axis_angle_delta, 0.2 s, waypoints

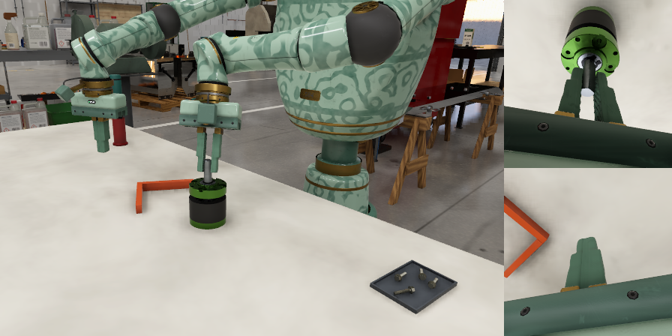R 546 -274 102, 0 0 -100, 52 -86 0, 0. L 469 17 116, 24 19 -95, -63 77 -1, 15. Base. Camera 915 600 367, -66 -68 -33, -72 69 3

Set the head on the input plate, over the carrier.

right position: 0.0 0.0 0.0; rotation: 0.63 -0.76 -0.16 0.1
left position: 0.0 -0.1 -0.3; gripper: 0.0
